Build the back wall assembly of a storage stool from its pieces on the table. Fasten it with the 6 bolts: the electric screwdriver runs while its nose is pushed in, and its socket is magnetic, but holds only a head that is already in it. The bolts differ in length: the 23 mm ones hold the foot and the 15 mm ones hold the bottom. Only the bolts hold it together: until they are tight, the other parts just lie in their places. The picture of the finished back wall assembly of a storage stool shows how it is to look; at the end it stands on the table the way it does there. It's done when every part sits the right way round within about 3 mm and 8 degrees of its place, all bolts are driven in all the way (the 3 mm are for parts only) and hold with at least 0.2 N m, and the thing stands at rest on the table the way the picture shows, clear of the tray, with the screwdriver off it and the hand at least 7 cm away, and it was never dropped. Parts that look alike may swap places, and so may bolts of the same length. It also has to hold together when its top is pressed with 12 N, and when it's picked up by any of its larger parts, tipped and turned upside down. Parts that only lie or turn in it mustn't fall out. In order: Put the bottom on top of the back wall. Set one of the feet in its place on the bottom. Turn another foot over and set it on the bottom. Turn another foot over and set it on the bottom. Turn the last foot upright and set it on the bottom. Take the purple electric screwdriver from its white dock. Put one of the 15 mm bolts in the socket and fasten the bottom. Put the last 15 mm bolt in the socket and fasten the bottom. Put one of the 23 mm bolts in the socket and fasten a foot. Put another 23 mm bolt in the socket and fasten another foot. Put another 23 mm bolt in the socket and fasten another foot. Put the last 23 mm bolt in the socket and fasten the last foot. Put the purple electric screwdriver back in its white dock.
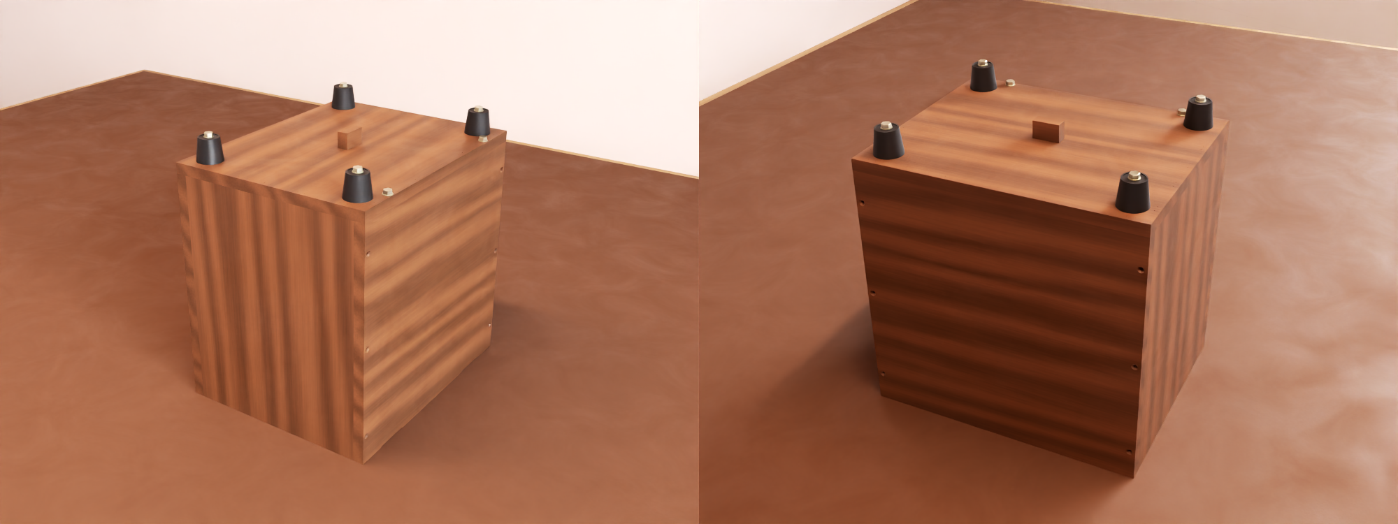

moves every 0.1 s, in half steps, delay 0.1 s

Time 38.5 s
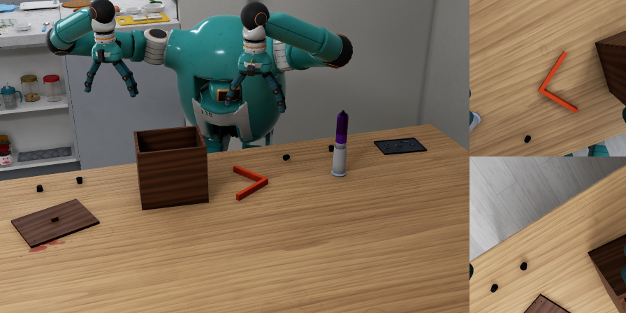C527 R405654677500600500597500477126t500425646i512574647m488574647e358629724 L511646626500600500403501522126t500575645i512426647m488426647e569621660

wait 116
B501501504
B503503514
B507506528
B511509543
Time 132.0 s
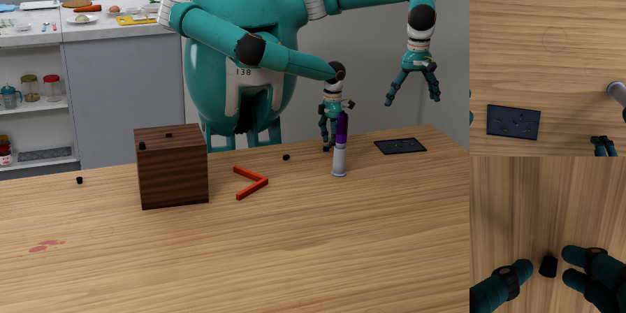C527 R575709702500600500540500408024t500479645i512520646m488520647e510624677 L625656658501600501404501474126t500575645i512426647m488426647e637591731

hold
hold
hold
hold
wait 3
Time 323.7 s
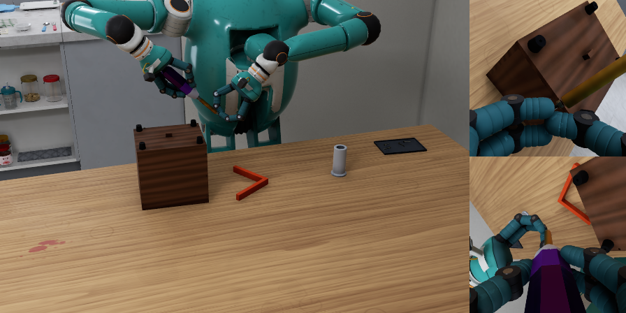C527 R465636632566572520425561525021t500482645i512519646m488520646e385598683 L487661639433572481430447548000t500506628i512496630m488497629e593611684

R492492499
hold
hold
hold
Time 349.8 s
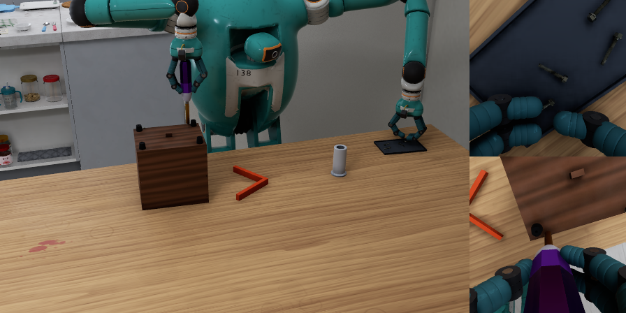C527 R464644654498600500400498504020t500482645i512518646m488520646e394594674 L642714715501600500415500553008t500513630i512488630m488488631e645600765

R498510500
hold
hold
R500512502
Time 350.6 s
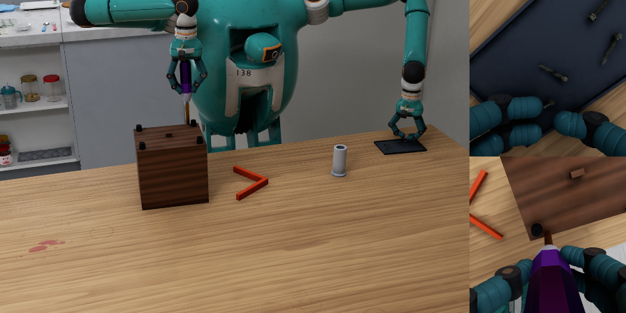C527 R464644654498600500400498504020t500481645i512518646m488520646e394594674 L642714715501600500415500553008t500513630i512488630m488488631e645600765

hold
hold
hold
hold
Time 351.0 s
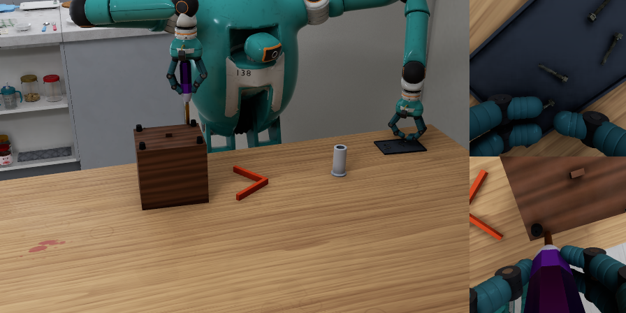C527 R464644654498600500400498504020t500481645i512518646m488520646e394594674 L642715715501600500415500553008t500513630i512488630m488488631e645600764

R500510500
hold
hold
hold
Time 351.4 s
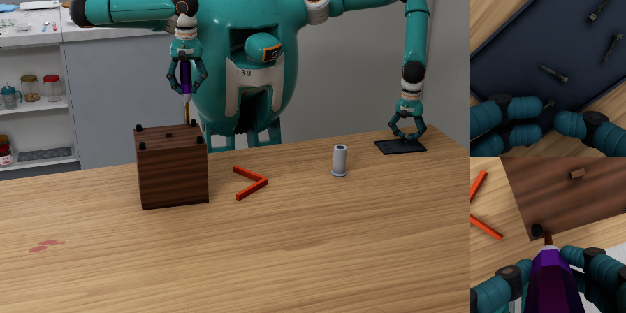C527 R464645654498600500400498504020t500481645i512518646m488520646e394594674 L642714715501600500415501553008t500513630i512488630m488488631e645600765

hold
hold
hold
hold
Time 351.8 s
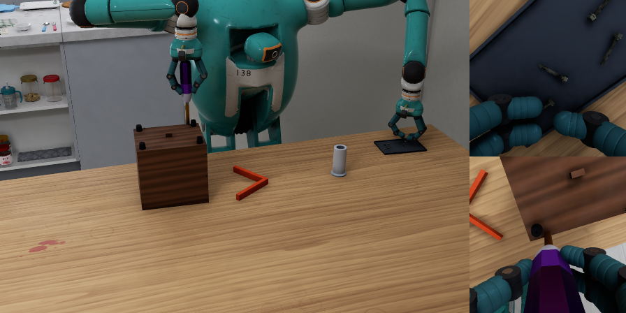C527 R464645654498600500400498504020t500481645i512518646m488520646e394594674 L642714715501600500415501553008t500513630i512488630m488488631e645600765

L500500500
hold
hold
hold
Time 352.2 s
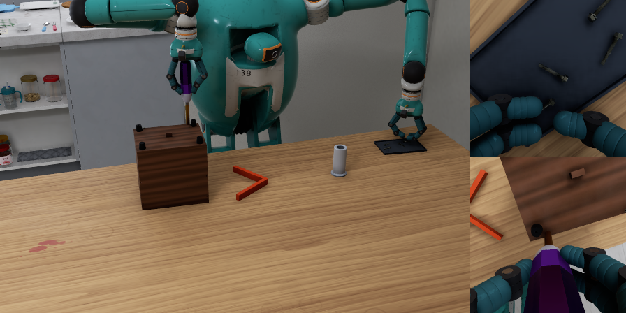C527 R464645654498600500400498504020t500481645i512518646m488520646e394594674 L642714715501600500415501553008t500513630i512488630m488488631e645600765

Ri500480492
hold
R498508500502500500500
hold
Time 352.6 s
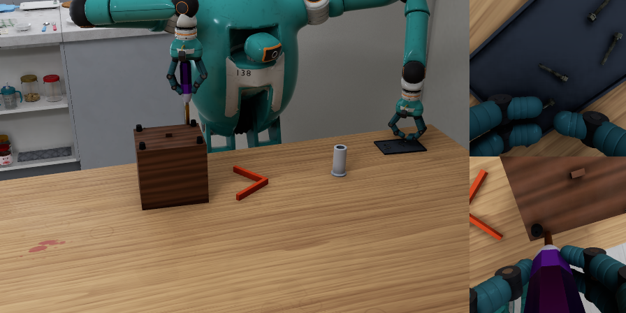C527 R464645654498600500400498504021t500481645i512518646m488520646e394594674 L642714715501600500415501553008t500513630i512488630m488488631e645600765

hold
R500508502
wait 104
L504500501500498500500
L506502501500496500500
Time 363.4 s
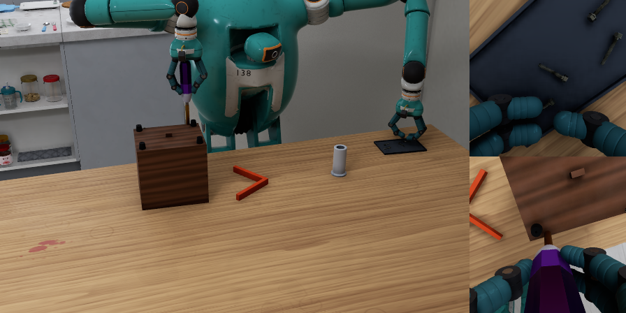C527 R464645654498600501400498504021t500481645i512518646m488520646e394594674 L642714715501600500415500553008t500513630i512488630m488488631e645600765

L510504503500494500500
L511508506500492500500
L508510503
Rt500527487 L502514500
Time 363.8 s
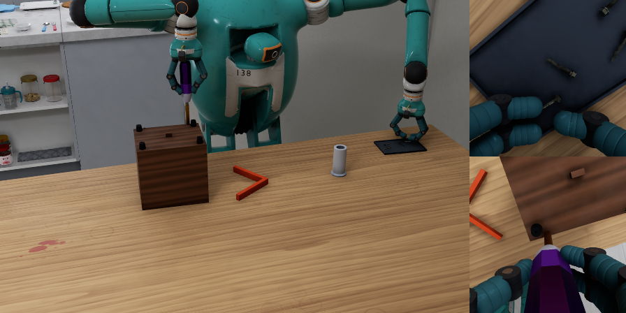C527 R464645654498600501400498504021t500481645i512518646m488520646e394594674 L644716716501600500413500549008t500513630i512488630m488488631e645600764

L500512500500498500500
L500510500t500495500i500505500m500505500
L500506500
L500506500i500505500m500505500
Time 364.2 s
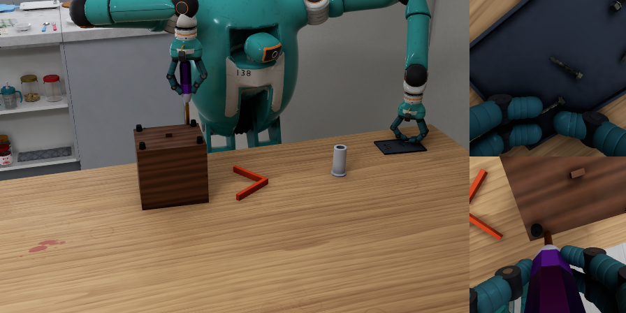C527 R464645654498600501400498504020t500482645i512518646m488520646e394594674 L644718716500600500412500548007t500512629i512488631m488489631e645601764

Lt500496501i500505500m500505500
Lt500501500i500501500m500501500
Lt500499499i500501499m500502499
Lt500497497i500503498m500504498
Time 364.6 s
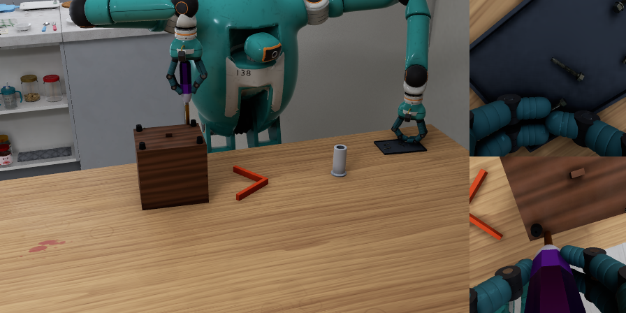C527 R464645654498600501400498504020t500482645i512518646m488520646e394594674 L644718716501600500412501548000t500507629i512494630m488494630e645602763

Lt500495497i500504498
Lt500496498
L498502502t500499500i500501500m500501500
L498500502
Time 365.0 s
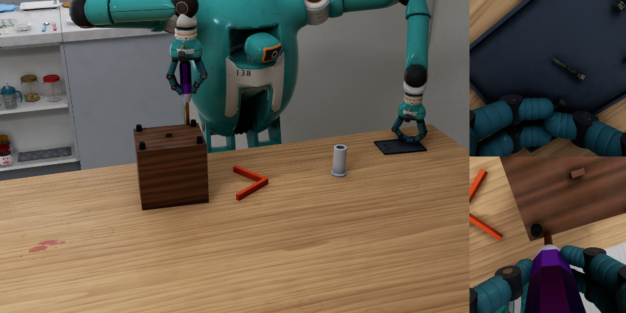C527 R464645654498600501400498504020t500482645i512518646m488520646e394594674 L644718716501600500412501548000t500505628i512496629m488496629e645602763

L500494502m500501500
L500486500
L500480500
L500482500
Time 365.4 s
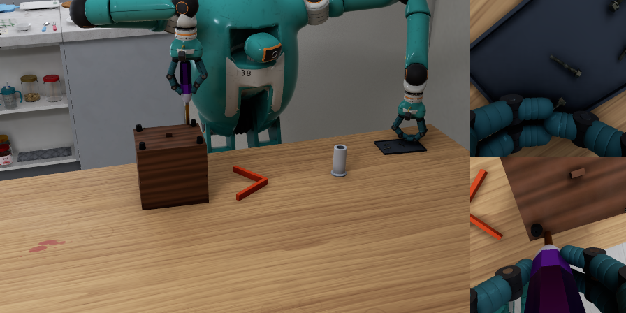C527 R464645654498600501400497504020t500482645i512518646m488520646e394594674 L644716716501600500412500548000t500506628i512496629m488496630e645601764

hold
hold
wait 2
L500498500
hold
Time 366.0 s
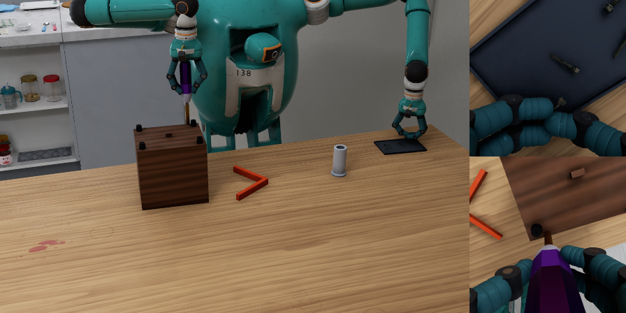C527 R464645654498600501400497504020t500482645i512518646m488520646e394594674 L644714716500600500412500548000t500506628i512496629m488496630e645600766

hold
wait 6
L498500498
L494496497500500502500
R500504502 L489490494499500504500
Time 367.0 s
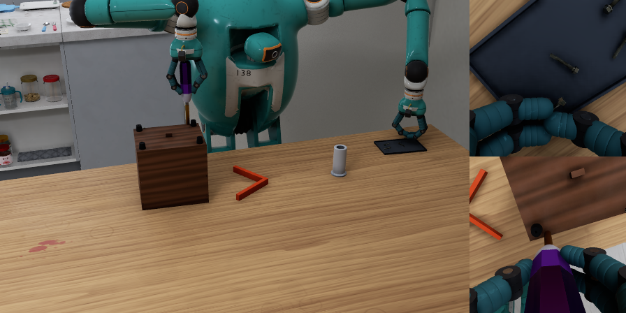C527 R464645654498600501400498504020t500482645i512518646m488520646e394594674 L644714716500600500412500548000t500506628i512496629m488496630e645599766

R500496502 L476482487499500506500
R500490500 L461472476499500508500
R500484500 L442464468497500510500
R500474500 L424458463496500512500
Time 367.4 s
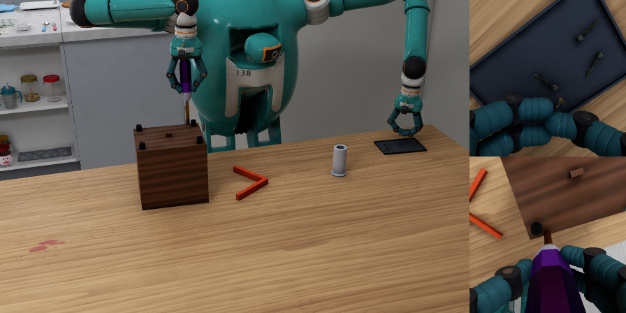C527 R464643654497600501400497503021t500481645i512519646m488520646e394594674 L637709712495600499412496548000t500506628i512496629m488496630e645598766

R500466500 L416460462498498512500
R500468500 L413466460498498514500
R500466498501496494500 L411470455496500514500
R499464496504494486500 L412470451496500514500e500504458
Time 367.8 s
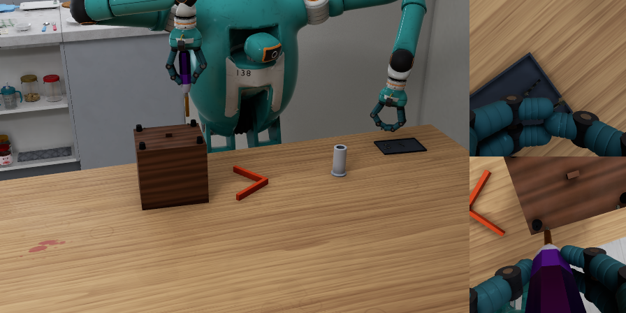C527 R464637654498600501400498503021t500482645i512519646m488520646e395592674 L619701704486599496412490547000t500506628i512496629m488496630e645597763

R492460487506490475500 L408470453498498512500
R487460474507486467500e466488544 L406470453498498512500
R483464459508482459500 L407470455496500514500
R481470445509478453500 L409470455496500514500
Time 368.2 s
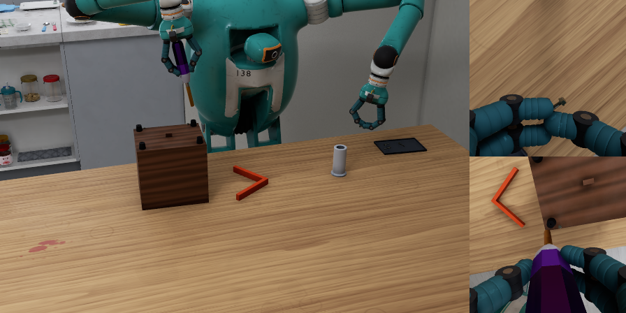C527 R462628650519598506402519494021t500482645i512519646m488520646e389590680 L598694693478597494413483547000t500506628i512496629m488496630e645599753

R477484434505478450500 L409468457496498514500
R478498428503480450500 L409468457496498514500
R481506437500484454500 L411470457496500514500e484506437
R485510449500486460500 L413474458498500514500
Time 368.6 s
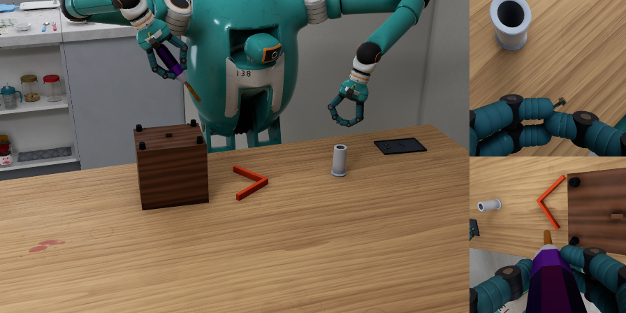C527 R459625636552584515418554482021t500482645i512519646m488520646e385592685 L578687683468594491415476546000t500506628i512496629m488496630e643602741

R491508466500490472500 L411472457498498512500
R495506479499494482500 L409472455496498512500i500501500
Rt500526487 L409474455496500514500
R500502500500500498500 L407476457496500514500e463508432
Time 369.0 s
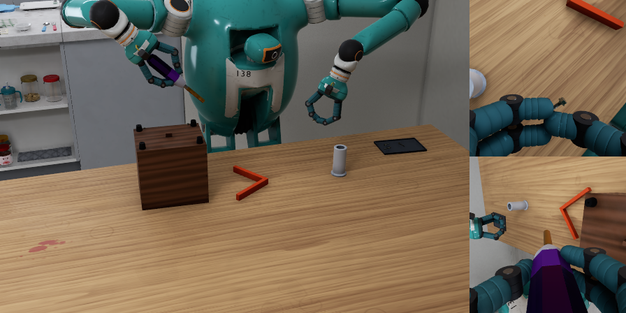C527 R457627629566572518432569476021t500482645i512519646m488521646e385597684 L555680672459590489418468547000t500506628i512496630m488496630e636605722

R500500500 L407474457496498514500
R498500500500500500500 L409472455496498514500
R500500500 L411476455496498512500
L412478453496500512500e448508440
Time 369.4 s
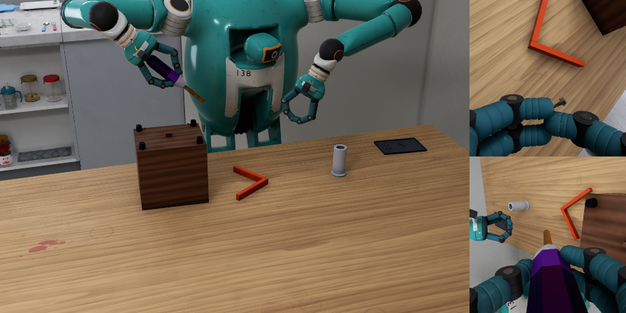C527 R457627629567572519432569476021t500482645i512519646m488521646e385597684 L537675664451586487420462547000t500506628i512496630m488496630e629606712

L410478453496500514500
L410476453496498514500t500498499m500502499
L409476455496498514500
L409474455496500514500i500501499
